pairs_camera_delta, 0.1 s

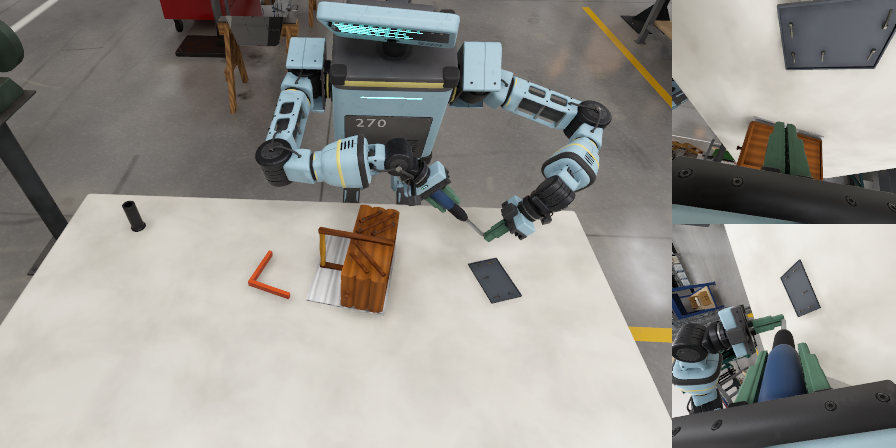R 297 -54 1172, 71 51 48, -70 47 53, 34. L 432 34 1252, -60 54 59, -5 71 -70, 2. Base. Camera 1823, 0 -70 -71

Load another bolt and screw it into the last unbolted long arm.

R: position x=+0 y=-1 z=-1 rotation rx=+0.0 ry=+0.1 rz=-0.1 grip=-33 | L: position x=-3 y=-2 z=-1 rotation rx=+0.0 ry=+0.2 rz=+0.0 grip=-2 | base forward=+0 left=+0 turn_left=+0.0
